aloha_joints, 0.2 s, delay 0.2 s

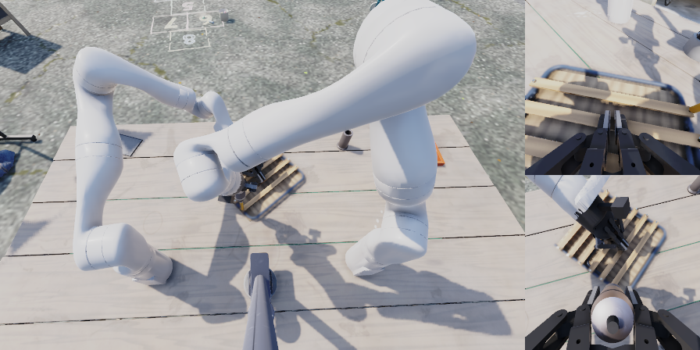R joints 64 27 -24 101 39 66 58, 249 55 204, 41 -12 -91, -27 -96 1, 38. L joints -7 68 -49 93 0 50 104, 373 -9 49, -53 -53 -66, -76 65 8, 6. Camera -92 -3 811, 52 -2 -85, -4 -100 0
[-0.128, 1.193, -0.855, 1.618, -0.003, 0.868, 1.822, 0.08, 1.119, 0.464, -0.424, 1.768, 0.679, 1.155, 1.013, 0.44]

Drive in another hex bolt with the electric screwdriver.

[-0.123, 1.198, -0.846, 1.618, 0.002, 0.861, 1.819, 0.10, 1.129, 0.475, -0.417, 1.780, 0.697, 1.140, 0.989, 0.32]
